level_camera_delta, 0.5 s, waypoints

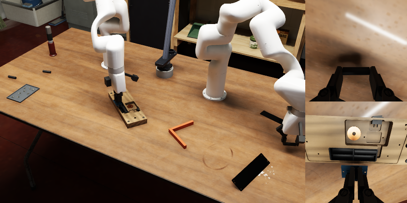R -169 956 1366, 0 100 0, 44 0 -90, 5. L 591 997 1103, 0 100 0, -99 0 11, 48. Camera 1049, 0 58 81, 100 0 0

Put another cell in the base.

R572521486500501500495 L500501500500500500494
